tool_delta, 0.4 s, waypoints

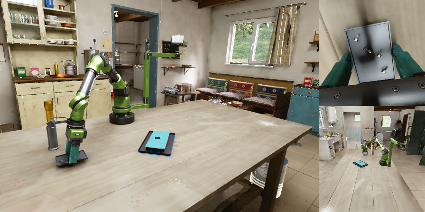R -353 411 710, -17 98 -11, -55 0 83, 78. Camera 438, 1 25 97, 100 -3 0

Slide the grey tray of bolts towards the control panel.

R369540471491501542490
